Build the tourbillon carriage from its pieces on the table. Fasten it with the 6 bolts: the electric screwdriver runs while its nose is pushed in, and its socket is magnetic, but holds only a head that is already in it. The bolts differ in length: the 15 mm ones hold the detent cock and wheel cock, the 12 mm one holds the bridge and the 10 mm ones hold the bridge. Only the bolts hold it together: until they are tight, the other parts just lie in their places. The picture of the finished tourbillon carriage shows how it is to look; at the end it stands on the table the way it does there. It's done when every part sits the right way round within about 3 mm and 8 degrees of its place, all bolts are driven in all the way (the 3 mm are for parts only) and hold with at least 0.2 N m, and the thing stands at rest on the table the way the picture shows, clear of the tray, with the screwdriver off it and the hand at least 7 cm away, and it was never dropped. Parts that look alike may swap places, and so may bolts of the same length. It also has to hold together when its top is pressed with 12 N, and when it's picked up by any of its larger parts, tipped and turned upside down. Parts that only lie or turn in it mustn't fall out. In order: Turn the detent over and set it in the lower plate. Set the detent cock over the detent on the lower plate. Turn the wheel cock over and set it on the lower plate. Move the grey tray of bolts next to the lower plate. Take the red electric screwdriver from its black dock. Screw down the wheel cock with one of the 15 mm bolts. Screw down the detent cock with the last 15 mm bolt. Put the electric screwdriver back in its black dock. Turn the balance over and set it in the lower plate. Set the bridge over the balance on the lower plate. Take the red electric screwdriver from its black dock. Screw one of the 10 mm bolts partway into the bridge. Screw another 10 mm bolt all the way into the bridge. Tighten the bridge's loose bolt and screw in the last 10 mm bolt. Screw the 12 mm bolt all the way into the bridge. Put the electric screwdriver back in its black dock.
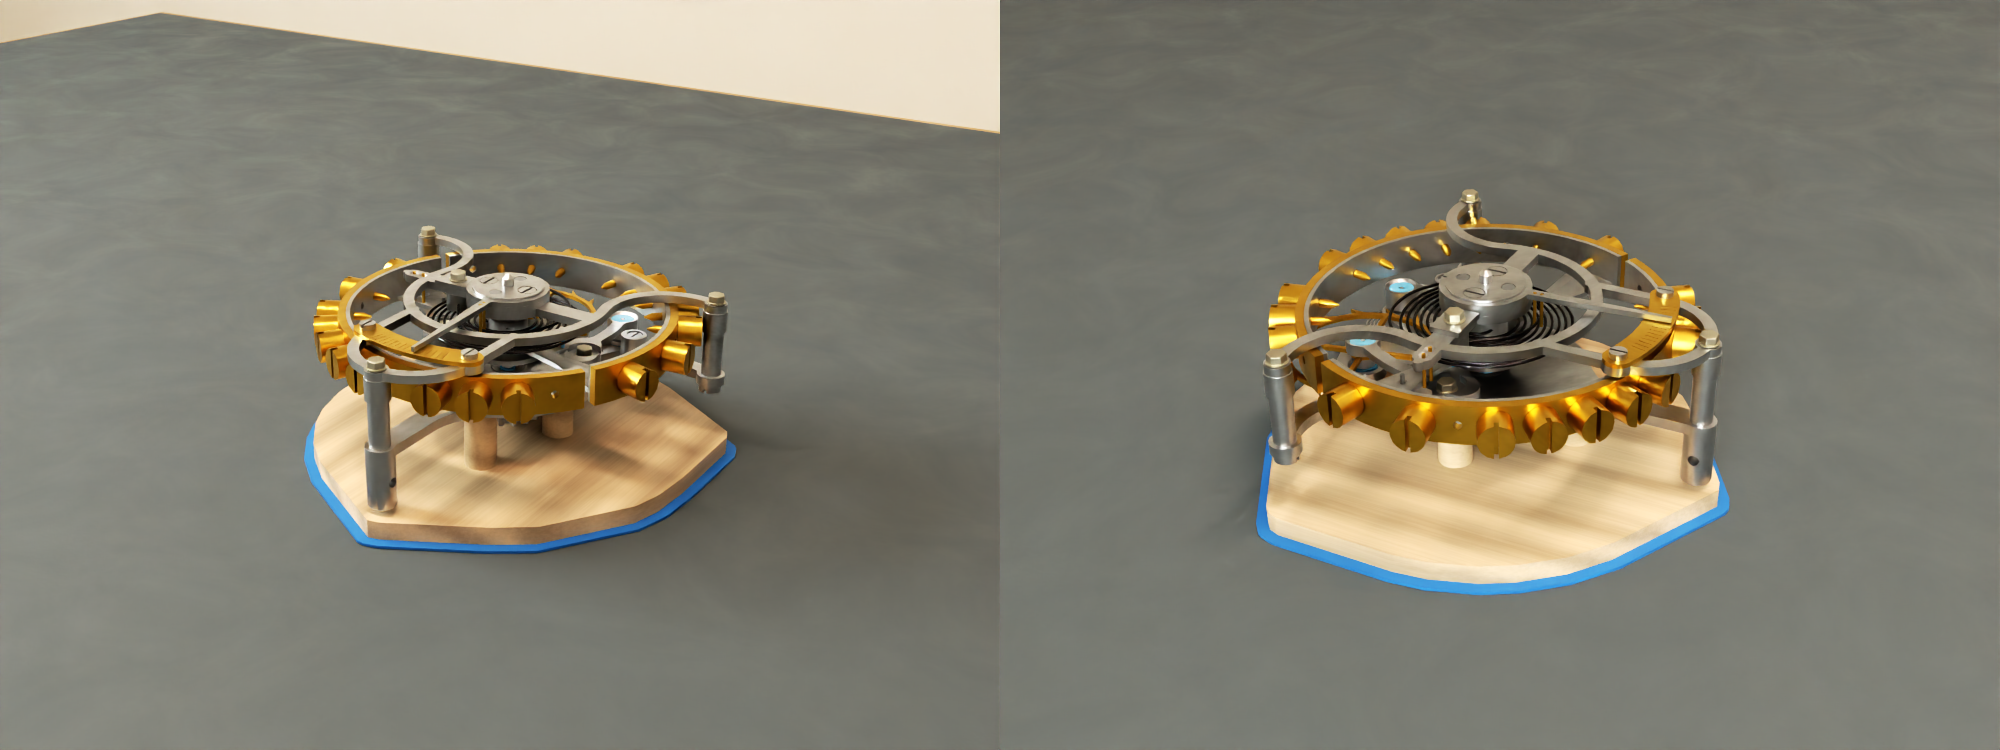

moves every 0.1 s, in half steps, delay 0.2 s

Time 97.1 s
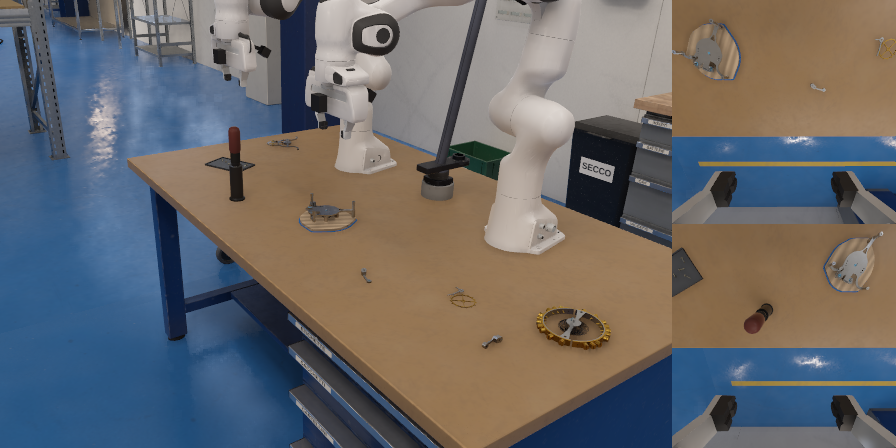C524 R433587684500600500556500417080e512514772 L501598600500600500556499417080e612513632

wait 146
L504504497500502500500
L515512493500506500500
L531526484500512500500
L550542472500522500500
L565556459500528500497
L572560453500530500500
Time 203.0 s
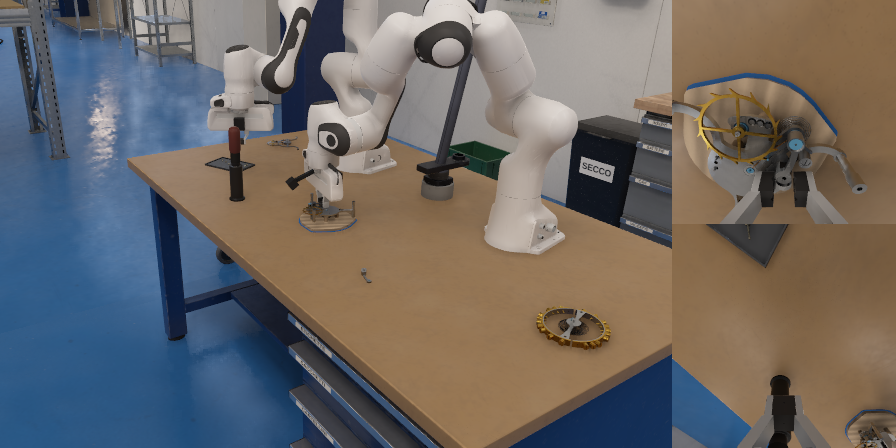C524 R429644729500600500600500505000e503515774 L494669668500600501461499592026e562540615

hold
hold
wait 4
L500500500500500500503
Le502498508
hold
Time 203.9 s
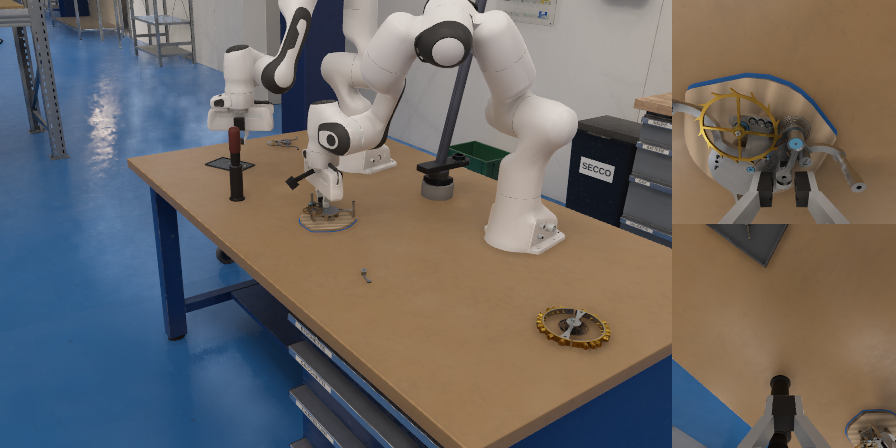C524 R429644729500600500600500505000e503515774 L494669668500600501461499592018e563540615

L500500500500500500495
hold
hold
hold
hold
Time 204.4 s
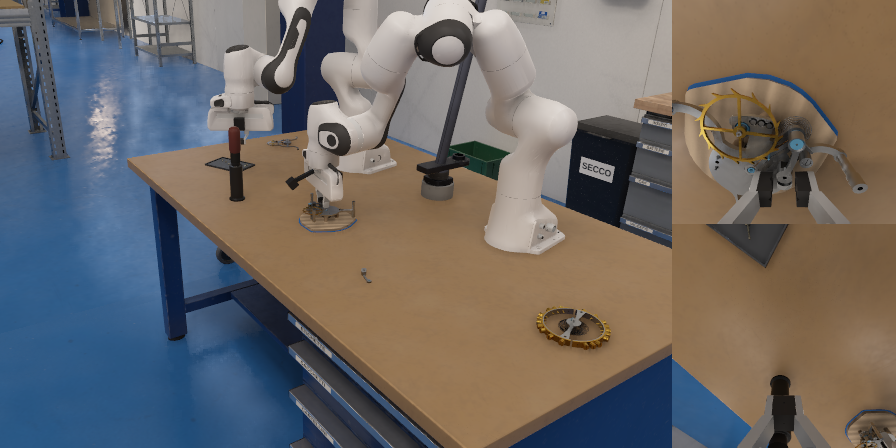C524 R429644729500600500600500505000e503515774 L494669668500600501460499592016e563540616

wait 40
L500492500
L500476500
L500456498
L503436493500498500500
L509434472500488500500
L520446435500470500500
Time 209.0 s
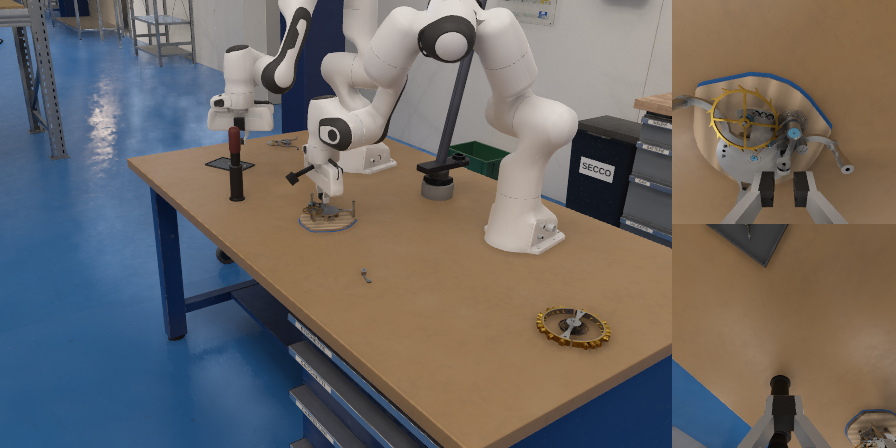C524 R429644729500600500600500505000e503515774 L495663667500600501460499592016e568535616

L528466403500456498500
L529478390500450498500
L531486390500450498500
L534488391500450498500
L532490394500450500504
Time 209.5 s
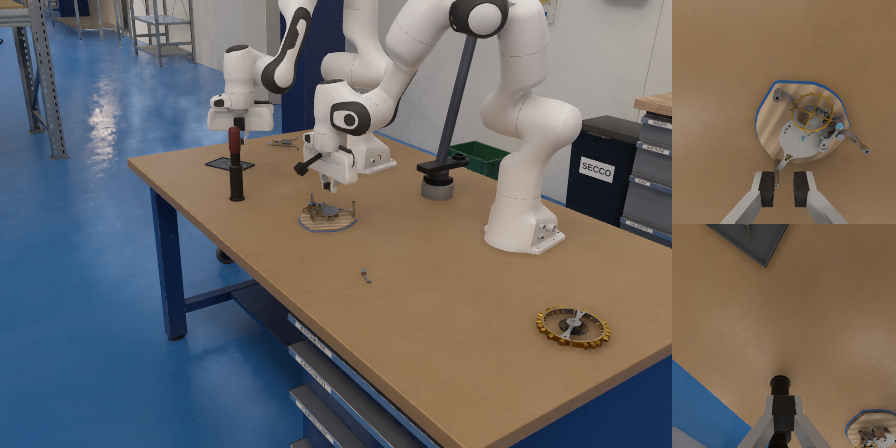C524 R429644730500600500600500505000e503515774 L500652648500600501434499575016e584524616

L532496392500450500500
L533504389500450498500
L533508388500450498500
L533512388500452498500
L531516388498452498500
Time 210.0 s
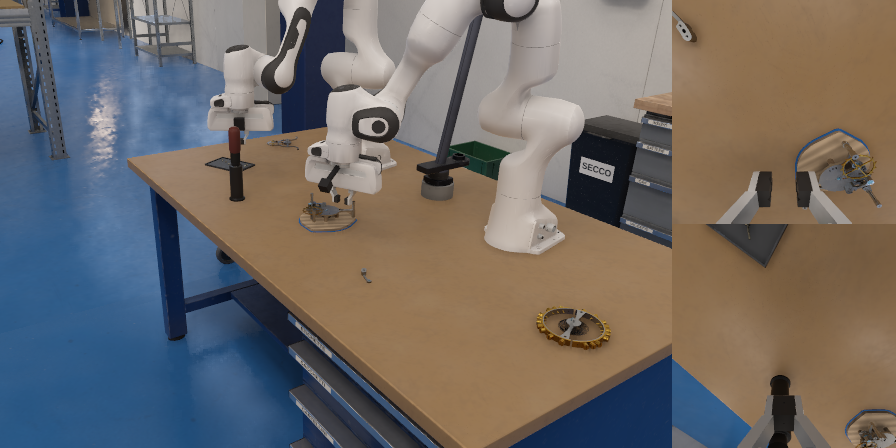C524 R429644729500600500600500505000e503515774 L509651620500600501407499538020e593520616

L531518390498452500500
L534520393498452500505
L536524395498452500504
L533528398500452500500
L527534411500460500500
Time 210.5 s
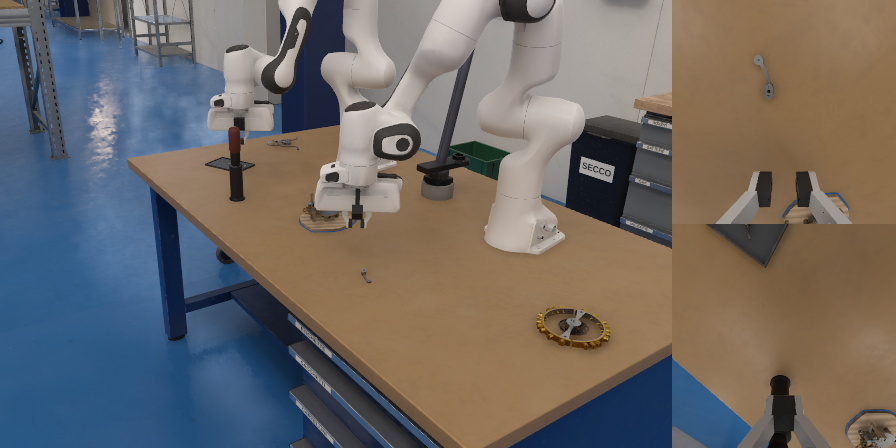C524 R429644729500600500600500505000e503515774 L518655591500600500400500495020e595521608

L520542435498472498500
L511548463498484498500
L503546485
L502534498
L500516502
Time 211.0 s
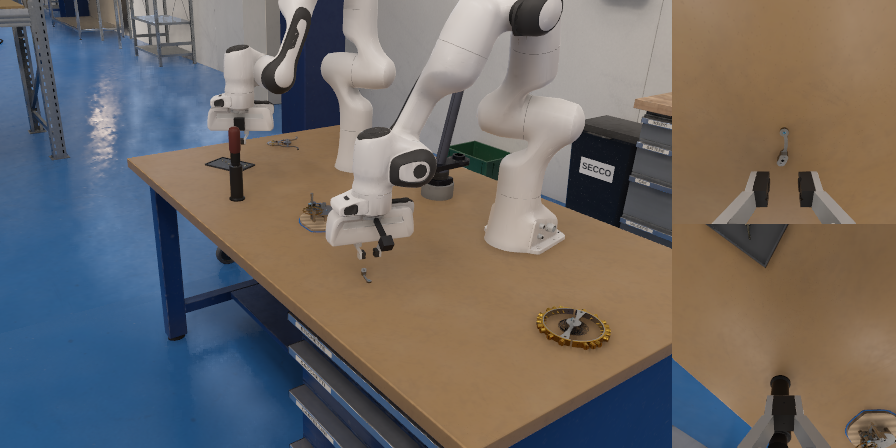C524 R429644729500600500600500505000e503515774 L523665574500600500406500467024e591527597

hold
hold
hold
hold
hold
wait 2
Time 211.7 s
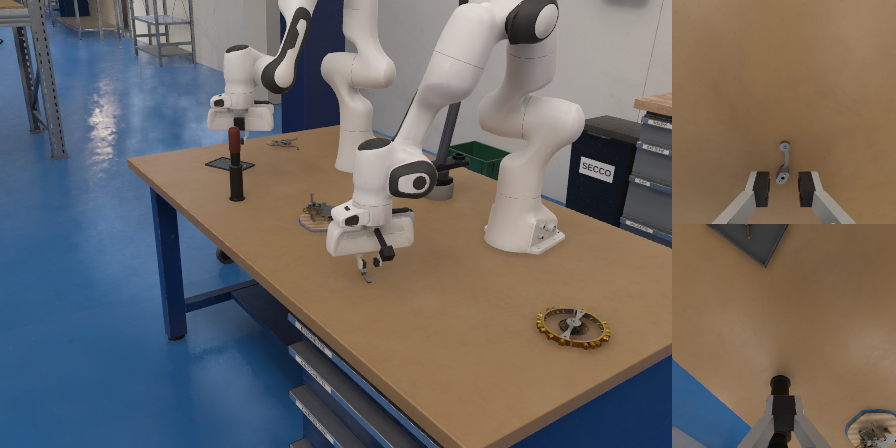C524 R429644729500600500600500505000e503515774 L523669574500600500405500468024e590528596

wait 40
L500508500500498500500
L500524498
L500534498
L500534498500498500500
L498526498
L500518500
L500512502
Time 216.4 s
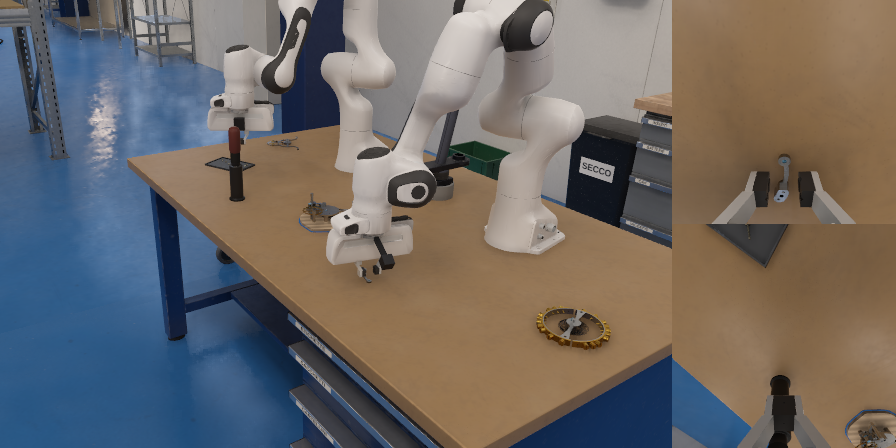C524 R429644729500600500600500505000e503515774 L523675573500600500406500466024e585533593

L500508500
L500506500
L500504500
hold
L500502500
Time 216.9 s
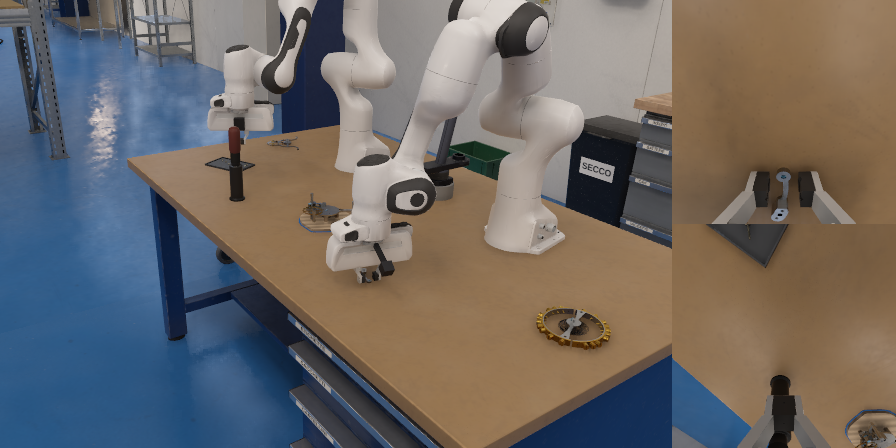C524 R429644729500600500600500505000e503515774 L523678573500600500406500466024e584534592

L500502500
L500504500
hold
L500502500
L500504500
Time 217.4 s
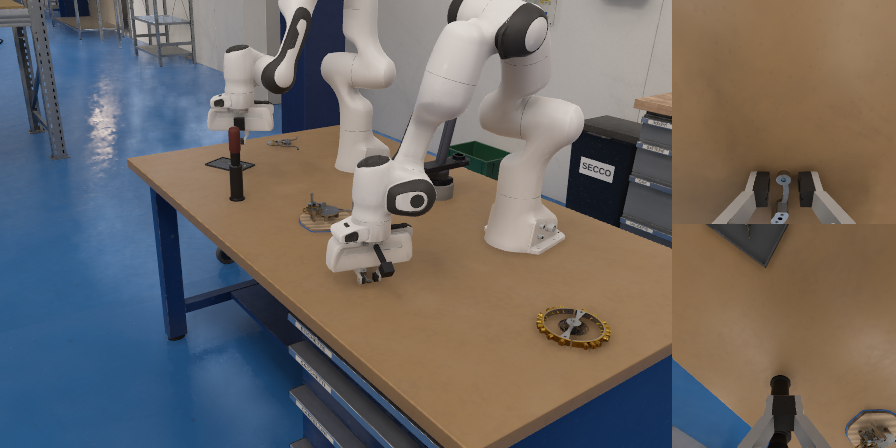C524 R429644729500600500600500505000e503515774 L523678573500600500406500466024e584535592

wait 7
L500500500
hold
hold
L500500500500500500492
hold
hold
L500500500500500500492
L500500500500500500494
L500500500500500500496
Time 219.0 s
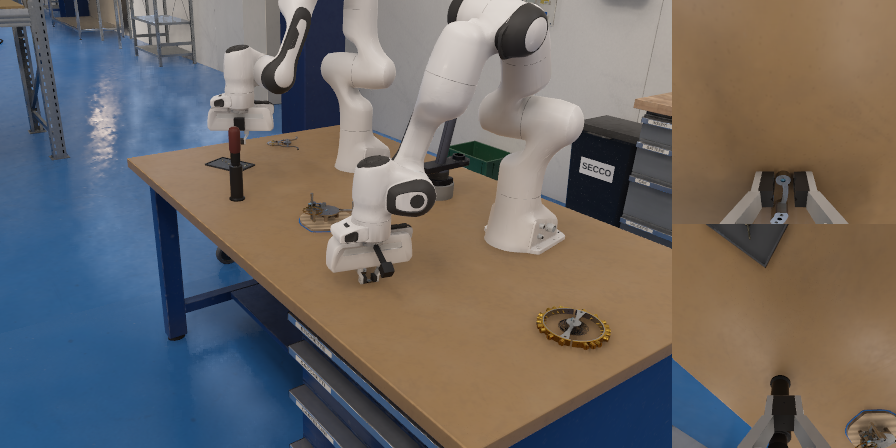C524 R429644729500600500600500505000e503515774 L523678573500600500406500466012e584535592

hold
L500500500500500500496
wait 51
L500498500
R507488496 L500484500
R517472495 L500466500
R533444490 L499444504506492497500
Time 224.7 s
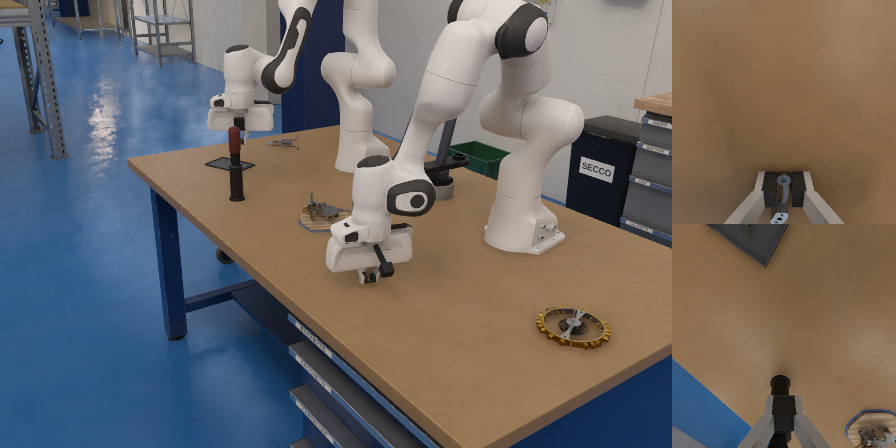C524 R430643729500600500600500505000e504515775 L523677573500600500406500466012e584534592

R546424485500498500500 L501430514514480489500
R557412479498496500500 L498426533524462477500
R565412477498494500500 L497430556533444463500
R569414476498490502500 L495434570539434450500
R568416474496486503506 L496434572539430441500
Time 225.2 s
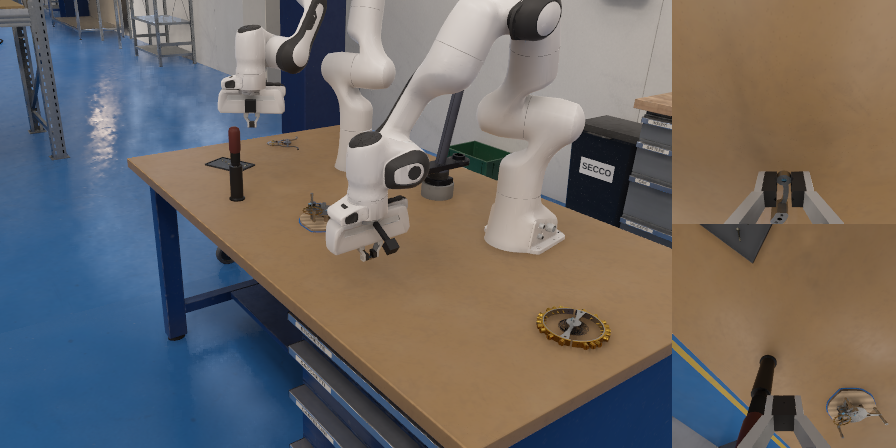C524 R442625725499600499600501507000e516514797 L523661580513598516419520444012e592526599

R571422470494480503500 L496436574536432432500
R572428463493476504500 L498436574530436427500
R575436457493468507500e514528562 L498436574525444420500
R578442452492464510505 L498436572522450414500
R581450447488456513500 L498438572521458408500
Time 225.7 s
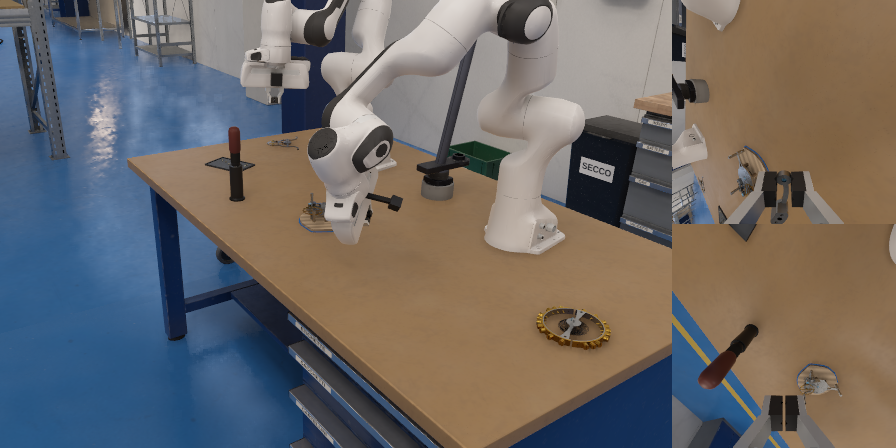C524 R460605717494600493596507525002e527521816 L522644598542571557489566426012e587529597

R584458443487450517504 L497438568518464405500
R585470436488442523500 L495440568515472401500e455556466
R584480430489436527504 L495440566513480400500
R583494427490430533500 L495438566511490400500
R581504423489426539500 L495434566511498400500
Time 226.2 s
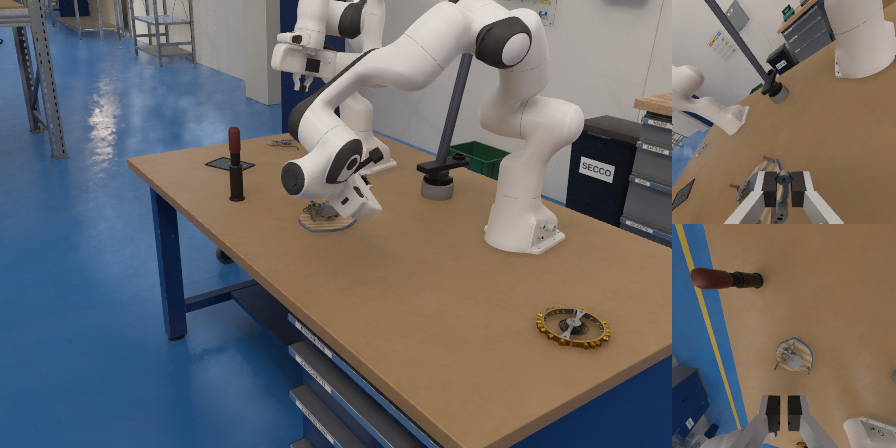C524 R481595701483596478572527564010e524526825 L521628616558518579564549441012e576541590

R580516421492424544500 L494438564511506402500
R578524419496422550505 L495444558512512408500
R576530420497424556500 L494458544511514431500
R572536423500426561500 L496472529507512454500
R572540423503428565500 L496486513505506475500
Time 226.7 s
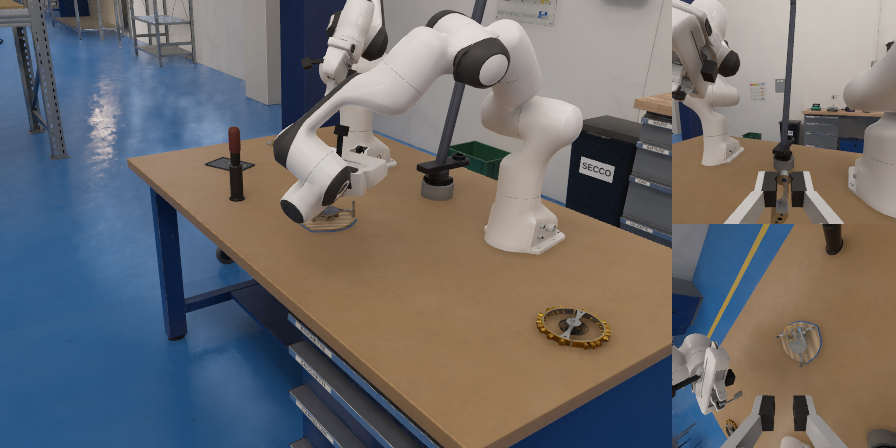C524 R501599681466583456501547588015e524519813 L520613632556466575578493438012e568549591

R574544422507432566505e536476385 L499496504
R577546424510436569500
R574544422512440573503
R570540423513446575500
R565534424512454573500
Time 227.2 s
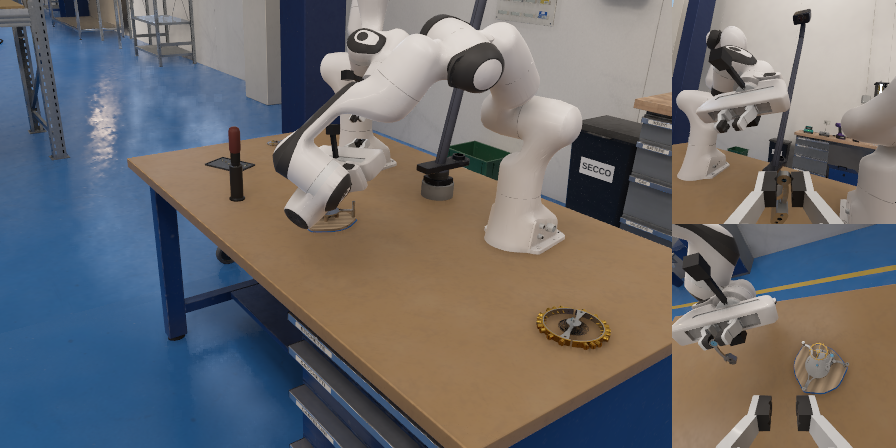C524 R519609662452561437430517570023e531514785 L520611633554458573576486436012e567550591

R547530430510464559500
R524530438508476541500
R501526453504488522500
R489522465500496508504
R488512480
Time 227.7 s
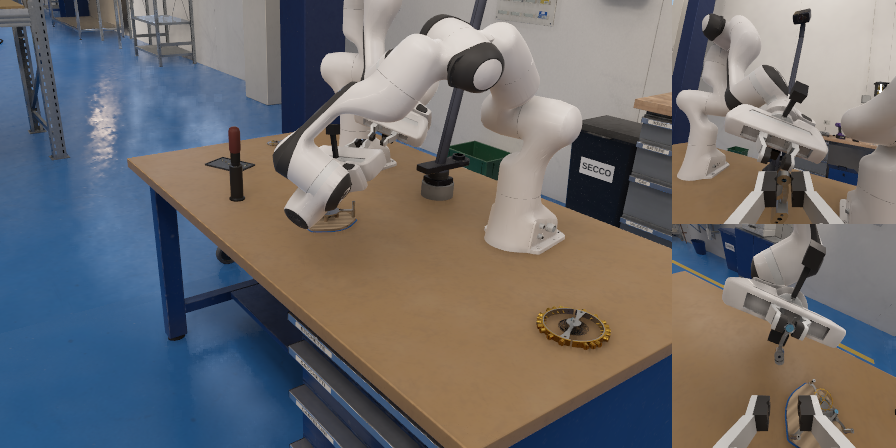C524 R528617645447544428416475547023e525516761 L520611633554458573576486436012e567550591

hold
R500500500
R500502502500500500497
hold
R500500500
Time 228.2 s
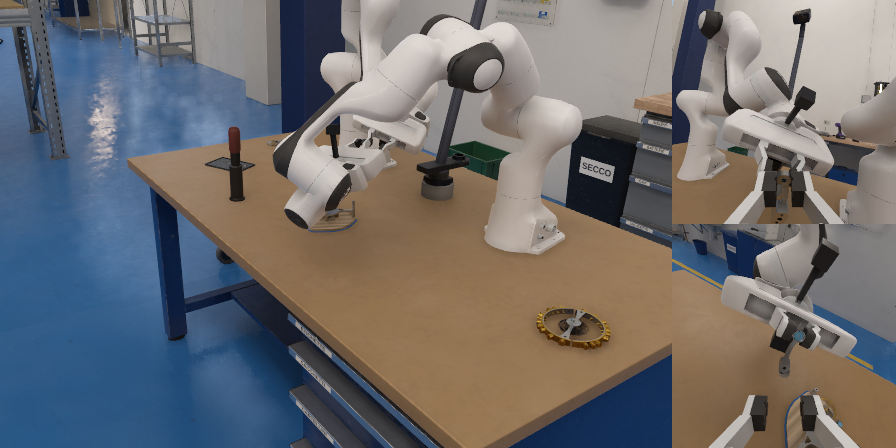C524 R527618643446543427416475547024e523516758 L520611633554458573576486436012e567550591

hold
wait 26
R495504493
R488508480
R482510473
R483510475
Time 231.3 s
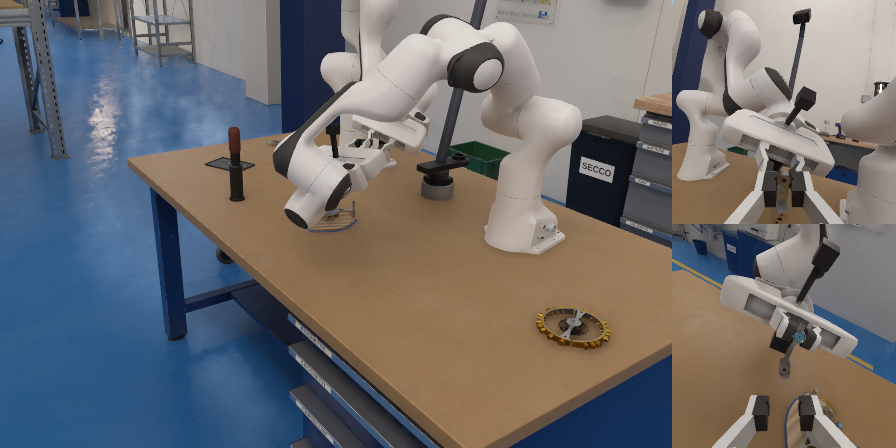C524 R526619641446543427416475547024e522517756 L520611633554458573576486436012e567550591

R484510483500502498500
R489508488
R494504491
R495504493
R495504495
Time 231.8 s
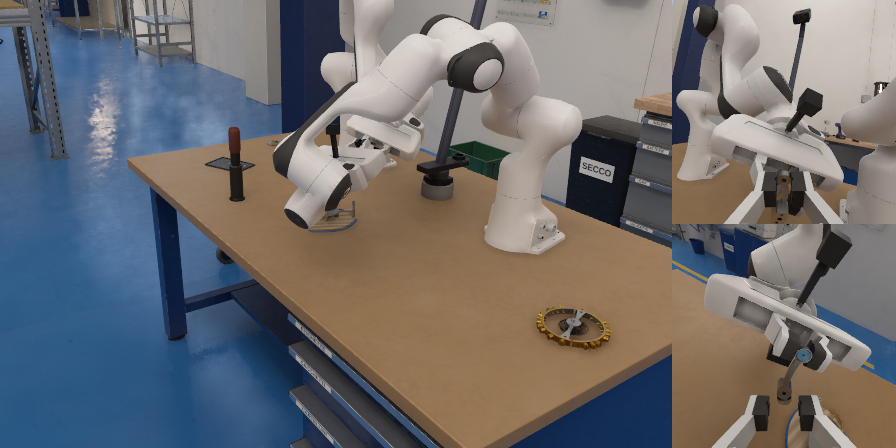C524 R523621636446543428416475548024e519519751 L520611633554458573576486436012e567550591

R497502496500500500492
R499500496
hold
R500502500500500500492
R500500502498498500493
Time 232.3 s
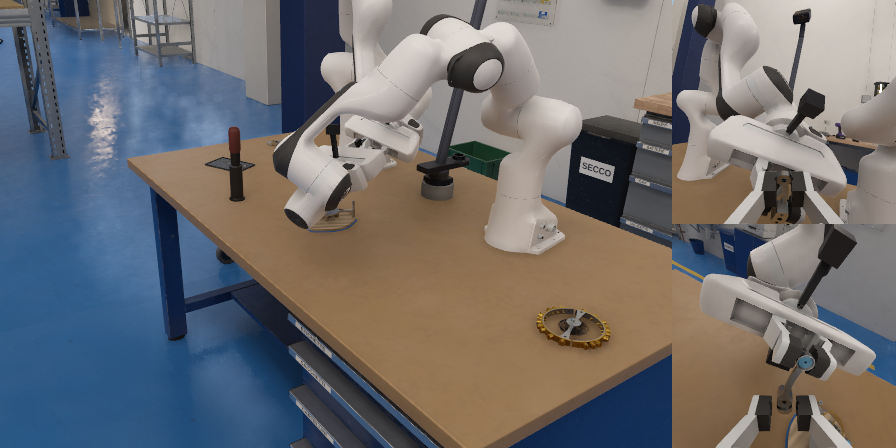C524 R522622635446543428416475548016e518519750 L520611633554458573576486436012e567550591

R500500500500498500495
R500500500500500500500
hold
hold
hold
hold
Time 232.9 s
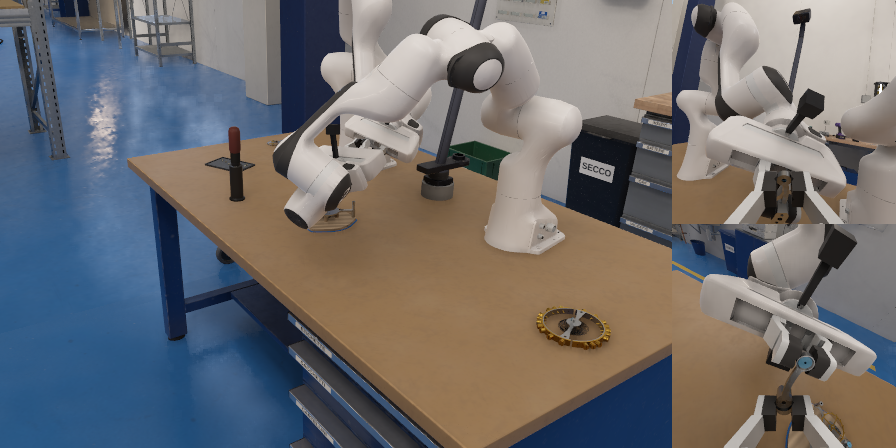C524 R522622635446543427416476548012e518519750 L520611633554458573576486436012e567550591

hold
hold
hold
hold
hold
hold
hold
hold
hold
hold
hold
hold
hold
hold
hold
hold
L500500500500500500514
L500500500500500500509
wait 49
R503498504 L497502496
R509492515 L489508486
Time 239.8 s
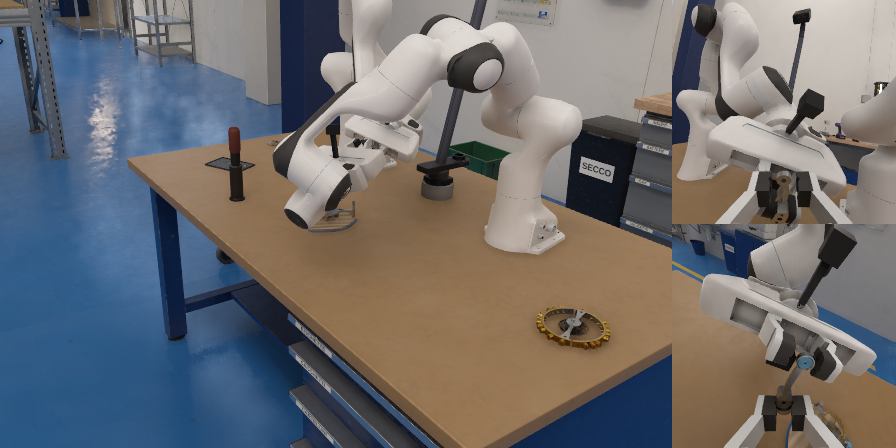C524 R522622635446543427416476548012e518519750 L520611633554458573576486436021e567550591

R511492526501502494500 L480516471498500502500
R500508533507510474500 L475526454495498505500
R480532534513520453500 L482532438488498513500
R460556532519532431500 L505538424475498527500
R447572531523544420500 L527538417461498542500
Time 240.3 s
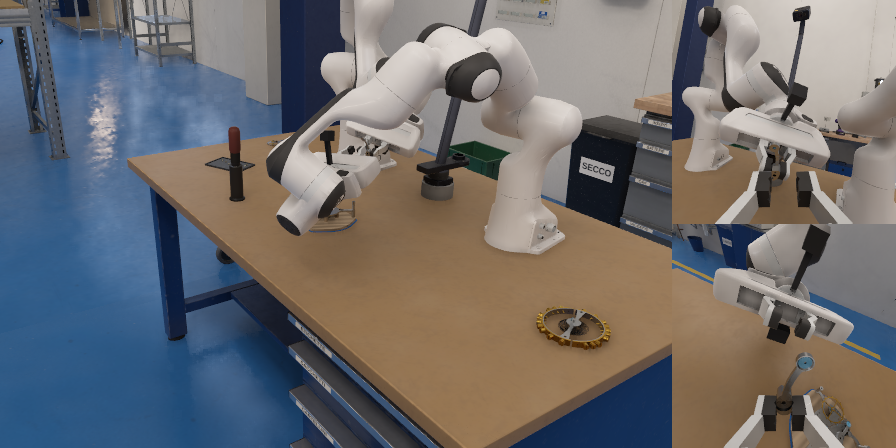C524 R522624642450555433416488553012e520517755 L515616624555463575577486437021e565556588

R440578526529552421500 L540536413451498552500
R441576524532554426500e432522466 L546536411450500555500
R443572523534556434500e413528470 L548532411450502555500
R445568523533558440500 L548532411449504553500
R453566521535556450500 L547532407445506554500
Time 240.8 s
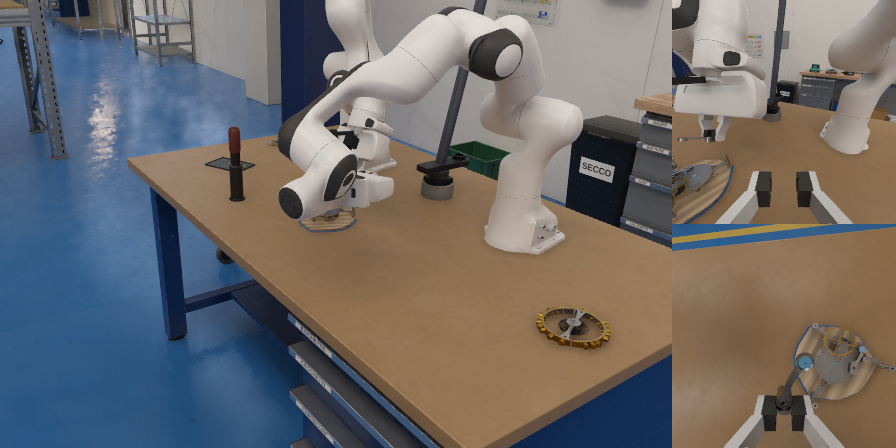C524 R508642649477593471452515586012e505522748 L525626602557518580581498442021e576541590

R460568522537550460500 L548534403444508556500
R473570518528536474500 L550534401442510556500
R482568510516522487500 L548536401440512557500
R493558504505508495500 L548534401439514555500
R498544502 L548532403437514553500
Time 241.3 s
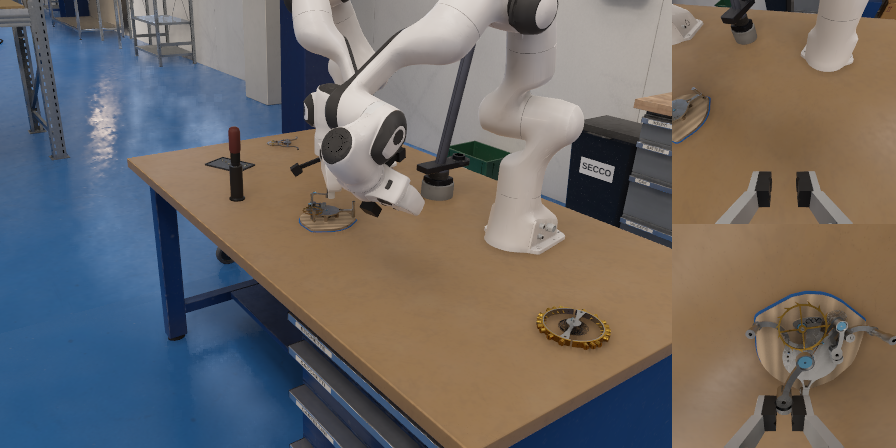C524 R499660653502600500491500600012e486533740 L537635577539575553576507435021e594523605

R500524500 L547530405439514551500
R500510500 L542528412444514546500
L532520433454510534500
L522514457468506523500
L512506479482504512500
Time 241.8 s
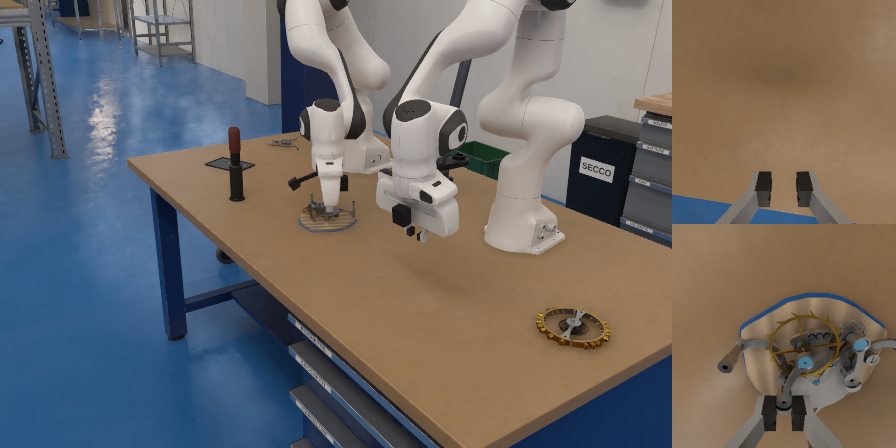C524 R498666654503600501492500600012e484536737 L547642555508599511566503425021e605516615

hold
L500500500496500503500
hold
hold
hold
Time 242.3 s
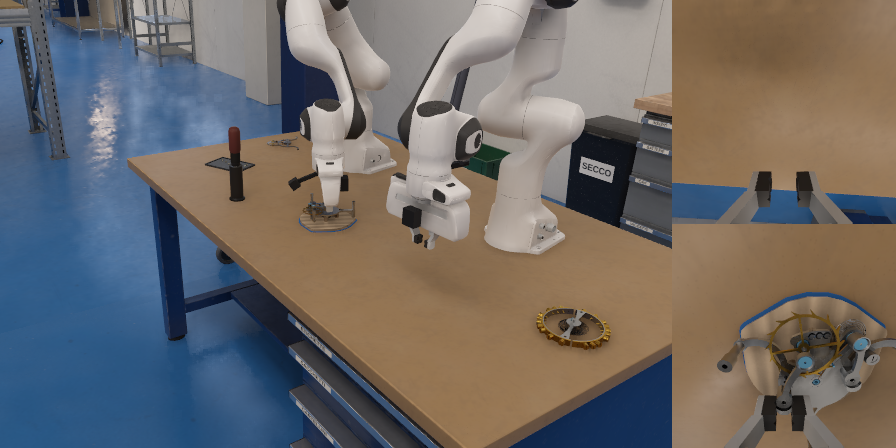C524 R499666654503600501492500600012e484536737 L549643551500600500564500423021e607516617

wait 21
R500502502
R500506502
R498508502500502500500
R498508500
R498508500
R500506500500500502500
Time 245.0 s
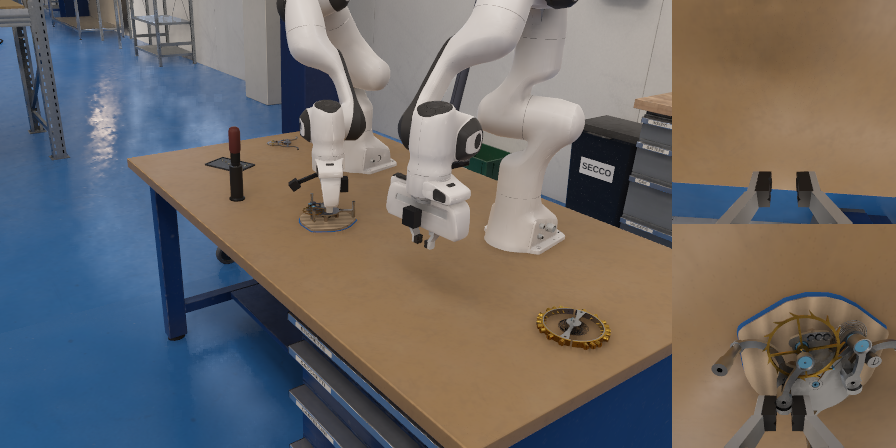C524 R498667654503600501492500600012e484537737 L549643551500600500564500423021e607516617

R500504500
R500504500
R500504500
R500506500
hold
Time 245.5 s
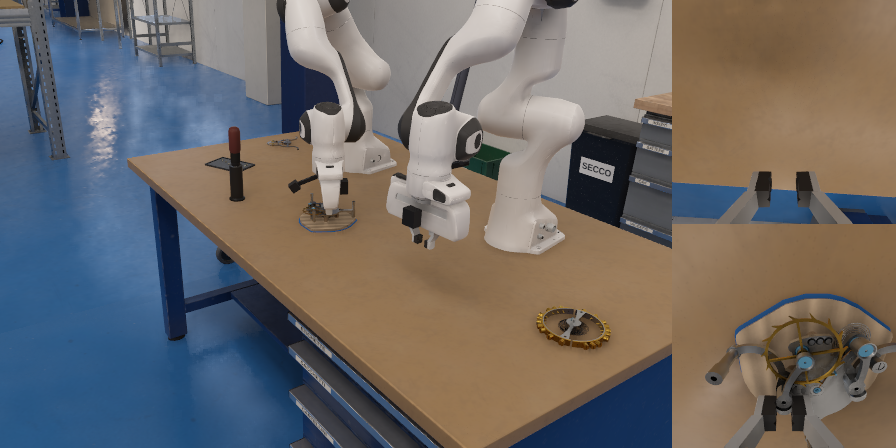C524 R498668654502600501493499600012e484537736 L549643551500600500564500423021e607516617

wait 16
R500504502
R498504502
hold
hold
R500502500
hold
R502502500
hold
R502500502
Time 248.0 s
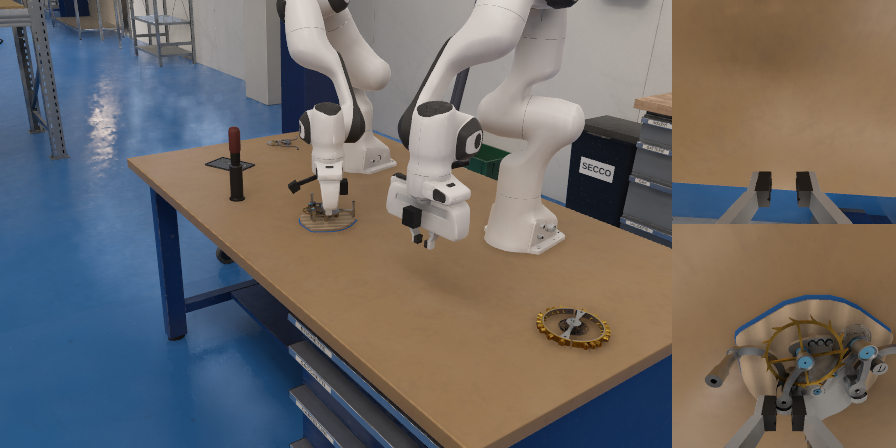C524 R498669654502600501493499600012e484537736 L549643551500600500564500423021e607516617

hold
hold
R500500502
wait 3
R502500500
R502502500
R502504500
hold
hold
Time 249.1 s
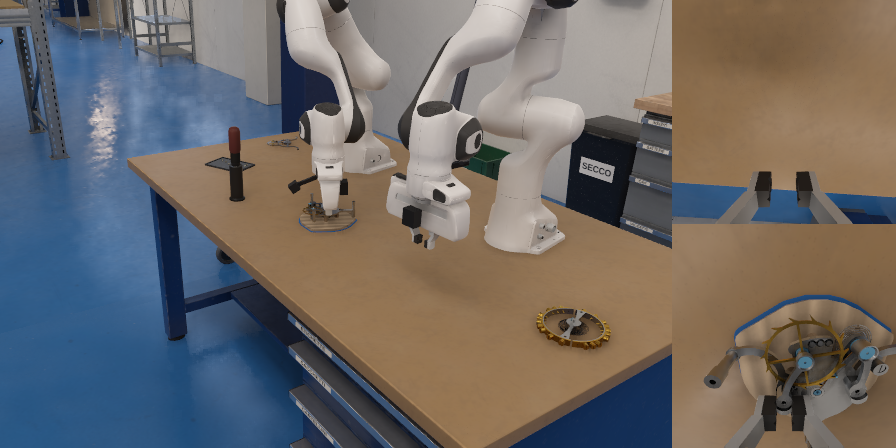C524 R498669654501600501493499600012e484538736 L549643551500600500564500423021e607516617

hold
hold
Re508498498
hold
hold
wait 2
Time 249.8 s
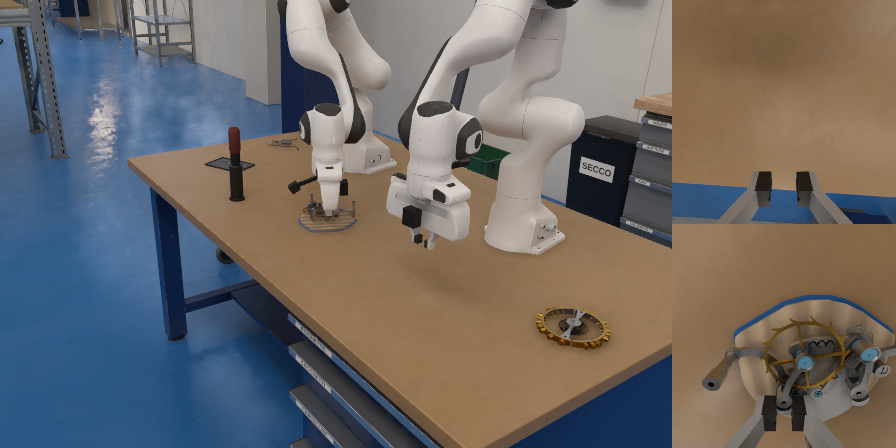C524 R498669654502600501493499600012e485537735 L549643551500600500564500423021e607516617

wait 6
R502502502
R502504502
hold
hold
hold
R500502500500500498514
R500500500500500498505
R500500500500500500500
hold
R500500500
hold
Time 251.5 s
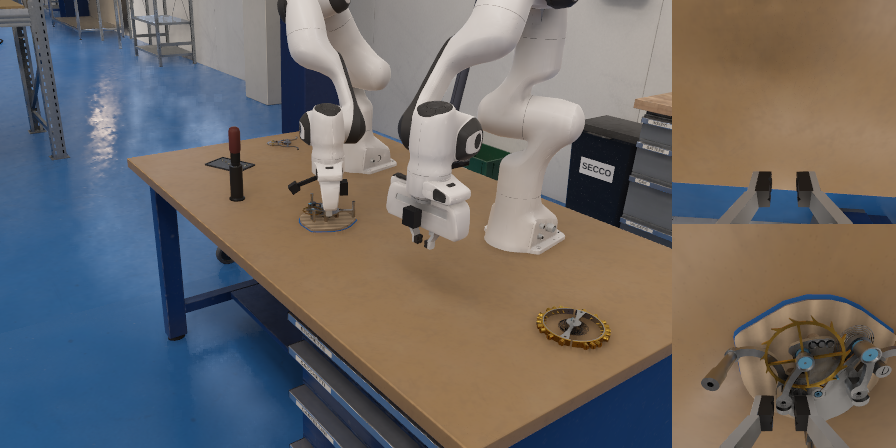C524 R498669654502600501493500600017e485537735 L549643551500600500564500423021e607516617

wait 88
R500492500
R502478500
R500460500
R498442502
R490436522500502500500
R481444559500506500500
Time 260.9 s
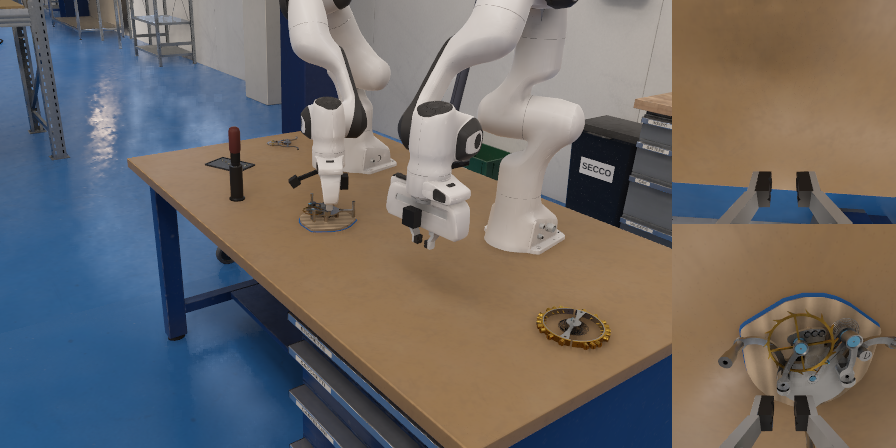C524 R498662654502600500493500600017e487533740 L549643551500600500564500423021e607516617

R473460589500510500500
R471470600502512500500 L500500500
R469476602502514498504
R465480603502514498500
R459484604502512500500
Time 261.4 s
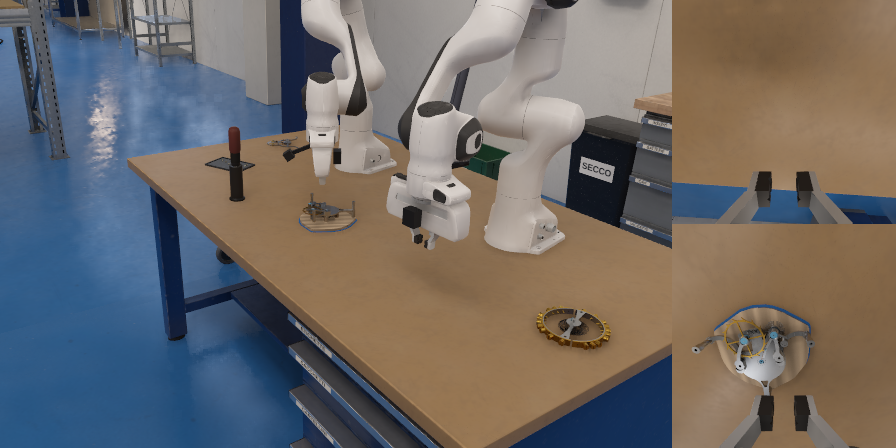C524 R492651675502600499501501600017e500519757 L549644551500600500564500423021e607516617

R453488603502512502500
R446494600502514502500
R441498595502514500500
R439502592502514500506
R438502590502514502500
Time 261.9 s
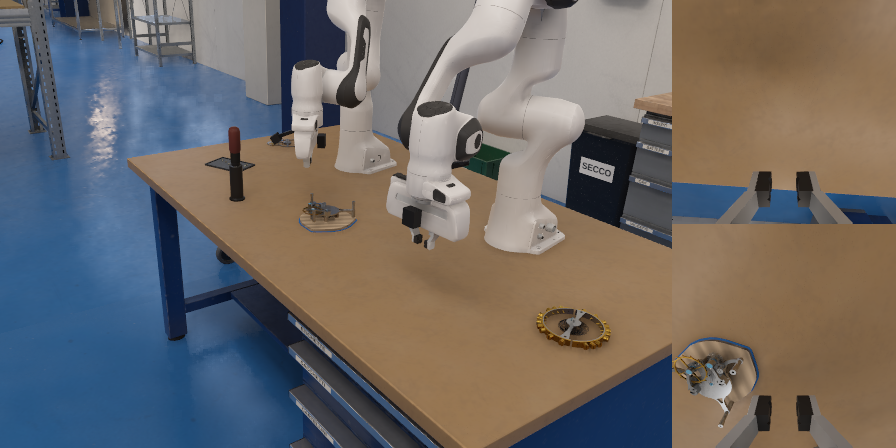C524 R479649700502600499513500599021e525515766 L549644551500600500564500423021e607516617

R434504590502514502504
R430502587502514502500
R427504586502514502505
R426506582502514502500
R427510584500514500505
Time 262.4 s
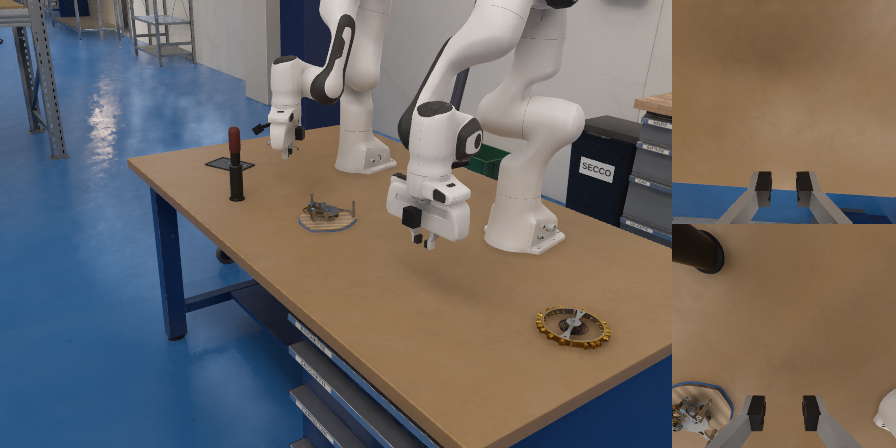C524 R462649723501600500524500597036e525514769 L549643551500600500564500423021e607516617

R427510584500514500500
R427510584502514502504
R424510582502514502500
R424512580500514502505
R426514580500514502500
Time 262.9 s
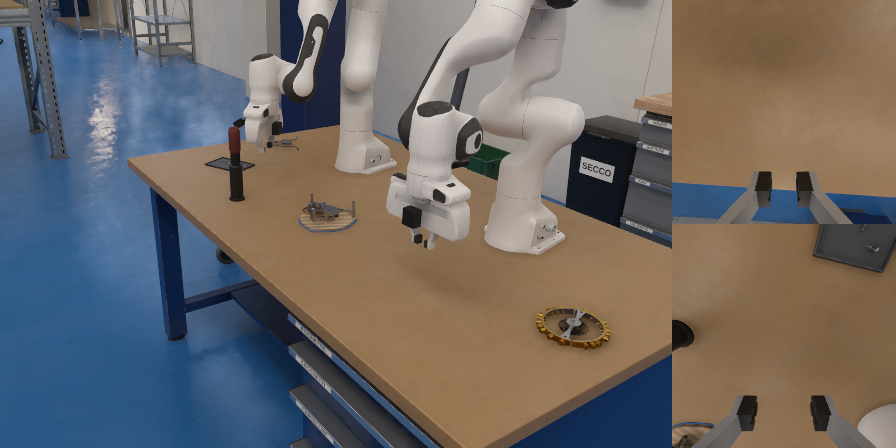C524 R443652744501600500535499594045e512514772 L549643551500600500564500423021e607516617

R424514580500514502505
R422512583500514502500
R422512583500512502505
R422514583500512502500
R431522575500512502500
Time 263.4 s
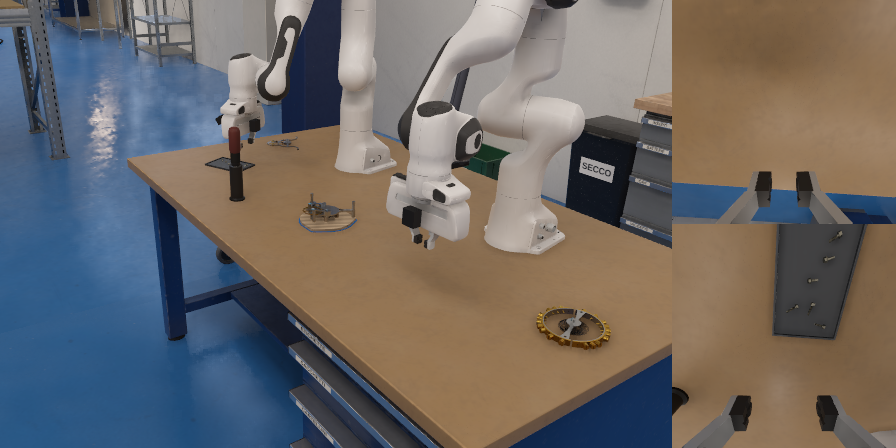C524 R425655762501600500545500589060e498516777 L549643551500600500564500423021e607516617

R446532559500510502500e441526540
R466538535500506502500
R485540517
R496530503500500500505
R500516500
